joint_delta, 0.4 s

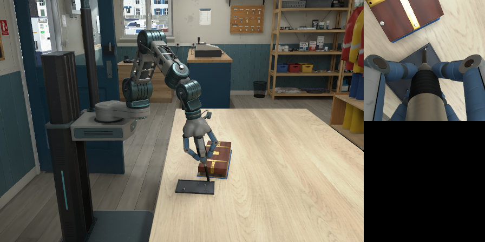R joints 23 32 27 105 -11 40 35, 497 -378 885, 19 -1 -98, 13 -99 4, 24, tips 0 -26 155, 28 0 156, 0 16 156, -15 0 156. Torso joints 578. Base. Camera 431 -1495 1374, -1 95 -30, 100 1 -1

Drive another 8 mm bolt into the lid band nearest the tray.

R648637556684193284293485t499527485i460490473m497469478r535490473 B500500500
